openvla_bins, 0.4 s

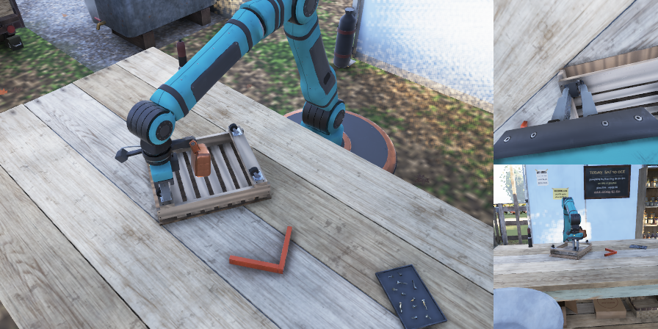R -210 71 1114, 2 73 68, -30 -64 70, 19. Base. Camera 889, -1 -73 -68

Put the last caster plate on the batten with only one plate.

127 130 130 128 128 128 26 128 128 128
